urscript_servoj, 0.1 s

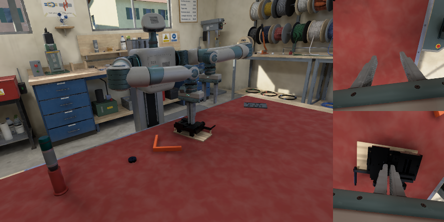R joints 91 29 -94 113 -91 87 -20, 534 -89 67, 0 0 -100, -97 -24 0, 7. L joints 96 39 -93 132 -86 88 17, 442 144 109, 0 0 -100, -97 -24 0, 62. Torso joints 588. Base. Camera 1245 -705 481, -79 51 -35, 57 82 -7
servoj([1.5868, 0.5085, -1.6353, 1.9698, -1.5854, 1.5119, -0.3552]) # right
rq_move(242) # right
servoj([1.6803, 0.6723, -1.6169, 2.3058, -1.4993, 1.5310, 0.3019]) # left
rq_move(132) # left
set_torso([0.588])
set_base([0.000, 0.000, 0.0000])

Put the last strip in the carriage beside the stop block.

servoj([1.5874, 0.5075, -1.6352, 1.9700, -1.5840, 1.5124, -0.3541]) # right
rq_move(214) # right
